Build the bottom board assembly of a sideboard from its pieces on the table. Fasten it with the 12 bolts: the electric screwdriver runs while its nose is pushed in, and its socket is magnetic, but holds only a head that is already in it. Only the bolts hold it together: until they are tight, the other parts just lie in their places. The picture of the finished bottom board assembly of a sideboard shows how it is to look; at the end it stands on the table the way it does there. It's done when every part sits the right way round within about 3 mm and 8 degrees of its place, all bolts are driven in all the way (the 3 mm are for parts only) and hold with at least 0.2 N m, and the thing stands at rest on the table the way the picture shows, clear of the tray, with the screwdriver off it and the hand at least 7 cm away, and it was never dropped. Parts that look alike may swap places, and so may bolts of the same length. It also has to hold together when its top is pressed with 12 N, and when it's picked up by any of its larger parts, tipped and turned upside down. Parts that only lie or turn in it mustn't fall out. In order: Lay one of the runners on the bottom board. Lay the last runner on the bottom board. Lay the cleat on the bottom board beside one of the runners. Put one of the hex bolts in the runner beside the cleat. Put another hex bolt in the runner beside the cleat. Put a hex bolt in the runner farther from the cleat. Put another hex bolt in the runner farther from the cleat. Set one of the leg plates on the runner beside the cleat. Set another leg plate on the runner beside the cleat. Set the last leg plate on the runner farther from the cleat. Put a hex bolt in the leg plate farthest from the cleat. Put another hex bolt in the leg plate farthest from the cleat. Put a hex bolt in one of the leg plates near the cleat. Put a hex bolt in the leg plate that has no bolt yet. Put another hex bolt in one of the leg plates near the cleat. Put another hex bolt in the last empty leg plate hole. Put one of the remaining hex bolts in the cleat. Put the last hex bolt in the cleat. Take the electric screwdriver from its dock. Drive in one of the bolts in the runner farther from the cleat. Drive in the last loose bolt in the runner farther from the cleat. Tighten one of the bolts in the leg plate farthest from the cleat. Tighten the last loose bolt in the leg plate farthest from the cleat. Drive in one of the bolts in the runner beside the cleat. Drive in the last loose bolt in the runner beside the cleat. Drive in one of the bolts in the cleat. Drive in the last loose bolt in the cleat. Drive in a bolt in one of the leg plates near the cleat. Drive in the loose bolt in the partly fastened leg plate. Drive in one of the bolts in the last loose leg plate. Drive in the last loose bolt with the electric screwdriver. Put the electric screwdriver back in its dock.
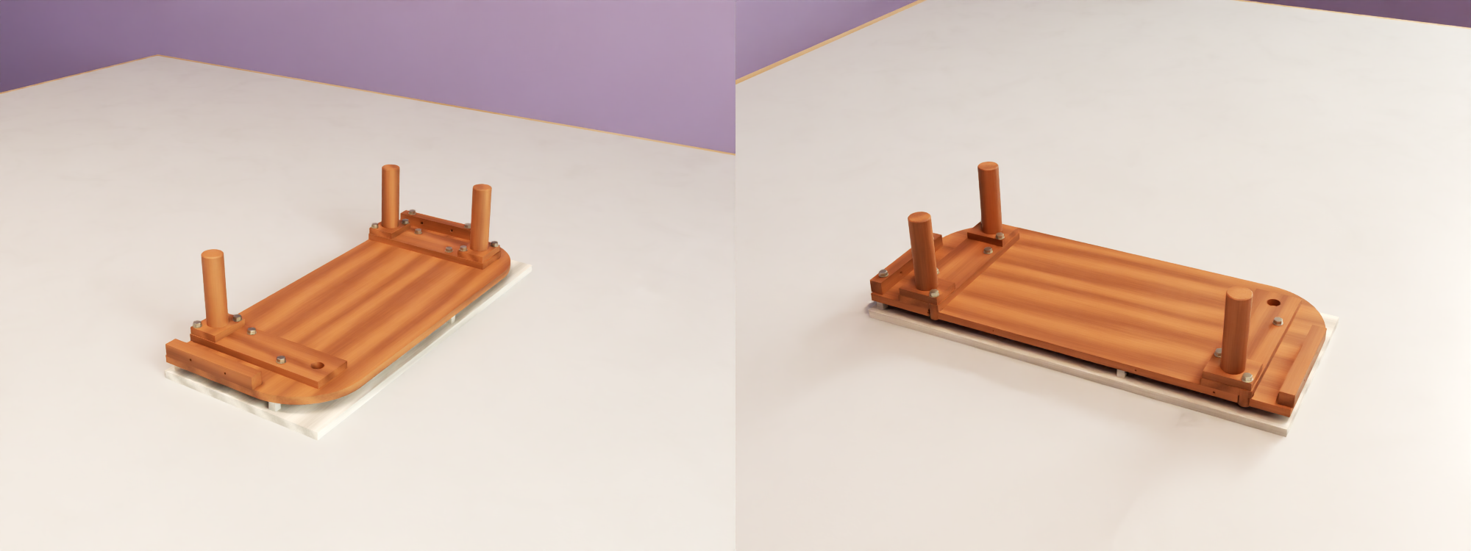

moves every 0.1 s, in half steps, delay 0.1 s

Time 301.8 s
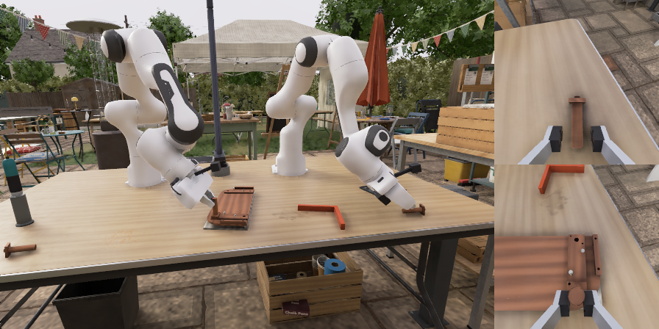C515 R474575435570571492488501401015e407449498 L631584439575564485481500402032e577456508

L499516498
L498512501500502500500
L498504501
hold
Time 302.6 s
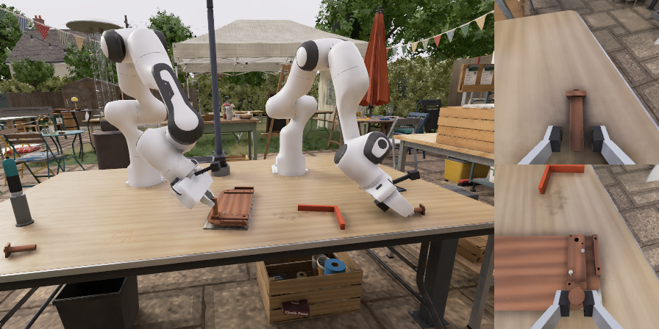C515 R474575435570571492488501401015e407449498 L631589439575564485480500402032e577459506

hold
hold
hold
hold
hold
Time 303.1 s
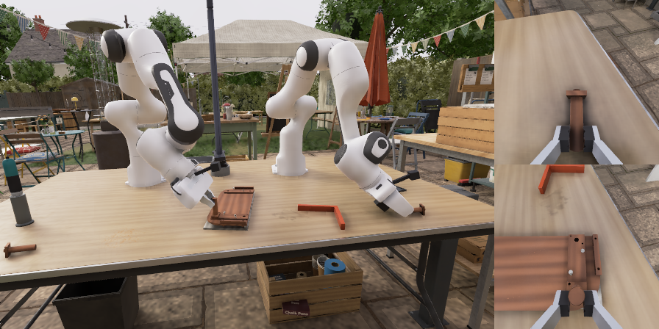C515 R474575435570571492488501401015e407449498 L631589439575564485480500402015e577459506

hold
hold
hold
hold
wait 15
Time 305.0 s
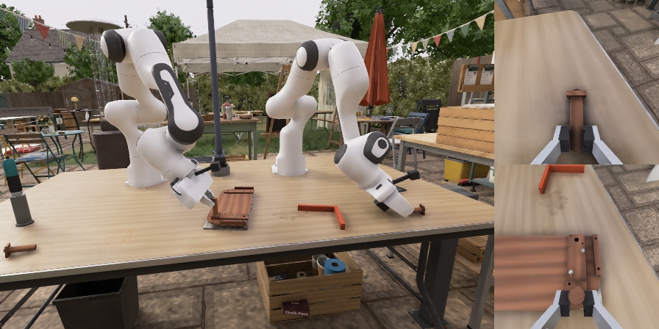C515 R474575435570571492488501401015e407449498 L631589439575564485480500402015e577459506

R500502500500500500516
hold
hold
hold
R500496500 L500498500
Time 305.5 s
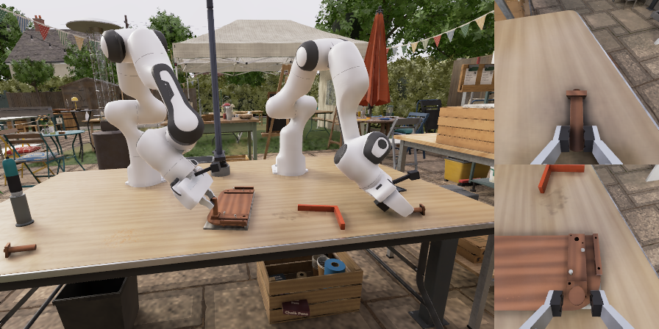C515 R474576435570571492487501401031e407449497 L631589439575564485480500402015e577459506

L500496500
R498490501 L500490500
R494482501 L500480500
R488470502 L497468504
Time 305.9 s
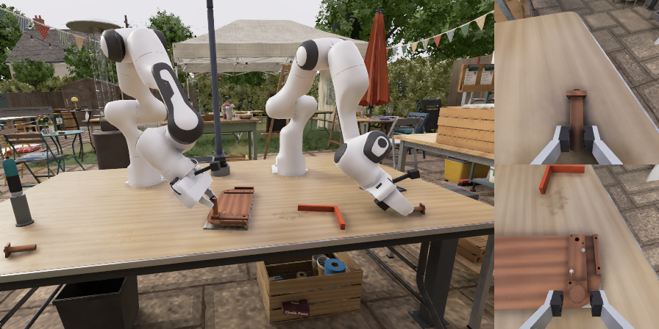C515 R474574436570571492487501401031e406448498 L631588439575564485480500402015e577458506

R479466507 L491458509
R467464514500500500514 L481452520503500501500
R453468522 L467450530508502502500
R437474531 L447454541516504505500
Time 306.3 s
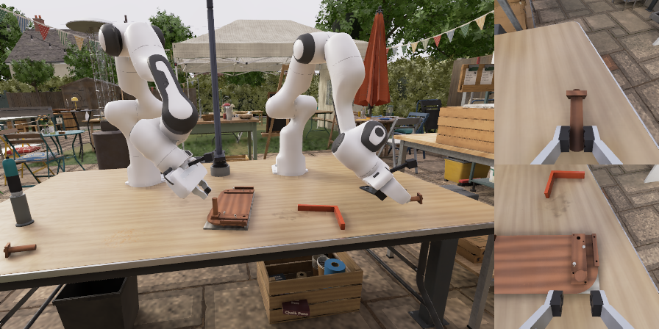C515 R468567438570571492487501401031e403443503 L628579442575565485479501402015e575452511

R424482536501498502500 L432460547527508508500
R413490537501496506500 L423466550534510511500
R405494531503492510500 L417470549539512512500
R401498524504486516500 L412474543540514514500
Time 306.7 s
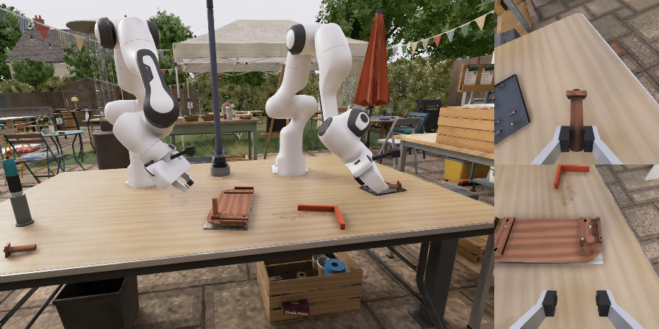C515 R452564445568573493489500401045e396436512 L614570452570571493472518406015e570442522

R399498516508480526500 L407476534542516518500
R400500510508478535500 L402480530543516519500
R401502503507476544500 L396482524543518519500
R401506499505476550500 L393484521544518521500
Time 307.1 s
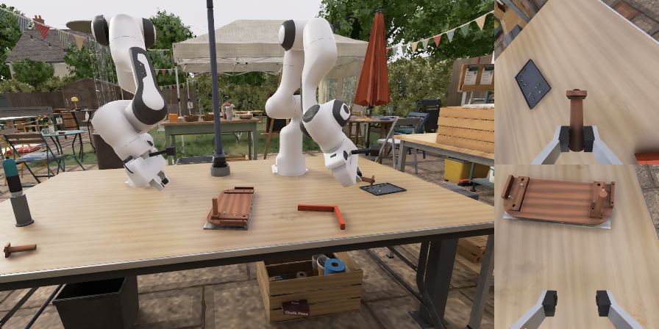C515 R431564448553585505502504400045e391432518 L595566459561579507458540419015e565436530

R401504491504478555500 L394482516542518522500
R400506485503480558500 L396486510541518523500
R402506481498480561500 L400490506538518522500
R402506477493482561500 L401496503536518523500
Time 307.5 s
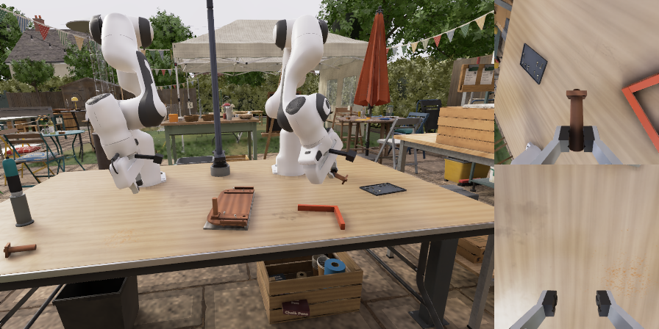C515 R410565446516598513515510402045e388431520 L574562462551583523441553440015e560434533

R405506471490484563500 L400496497537518525500
R405506466485484563500 L395496493538518527500
R408508462481482564500 L395494488537518530500
R409508457477480561500 L393494485535518531500
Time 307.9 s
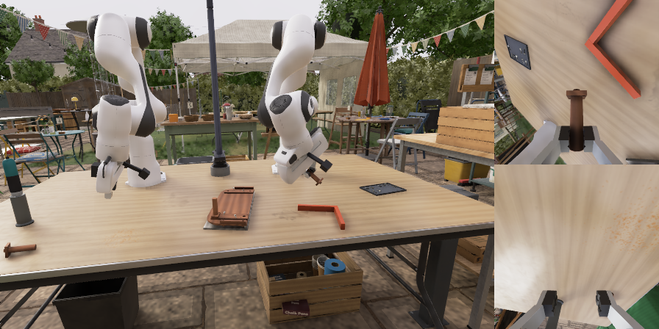C515 R391566440472596504522510403045e387432518 L553561461541583538424554463015e557437528

R414510452473478559500 L392496480536518532500
R413510448472478552500 L392498476535518533500
R416512444474480544500 L398502470533518534500
R419514438478482535500 L403502465533518534500
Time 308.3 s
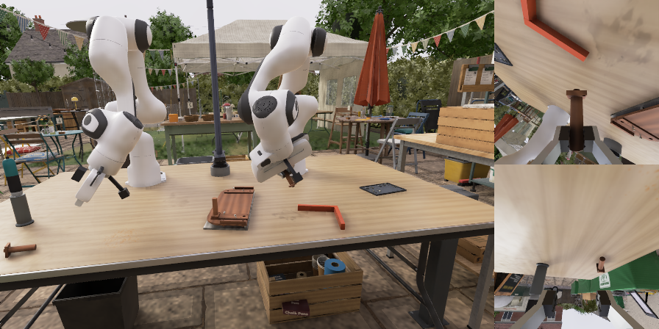C515 R372567430439577481533503406045e389436510 L532560456528580553410541487015e555444518

R424518435486486524500 L407504461531516535500
R431522433492492514500 L411504456529514534500
R440524430495496507500 L415508451528514533500
R454524434 L421510446524512530500
